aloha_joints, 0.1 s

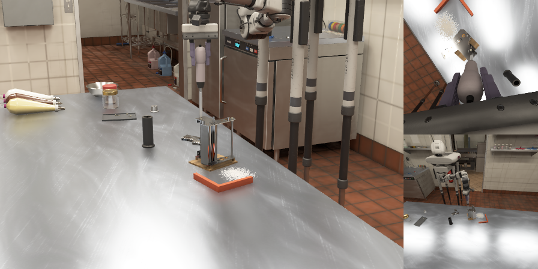R joints -84 107 86 71 80 97 116, 658 457 340, 2 9 -100, 97 -24 0, 35. Torso joints 668. Base. Camera 1283 2102 648, -34 -89 -30, -93 36 -1
[-1.462, 1.867, 1.497, 1.241, 1.396, 1.696, 2.016, 0.32, 0.668, 0.000, 0.000, 0.000]

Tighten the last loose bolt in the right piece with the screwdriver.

[-1.454, 1.875, 1.509, 1.234, 1.391, 1.701, 1.869, 0.00, 0.668, 0.000, 0.000, 0.000]
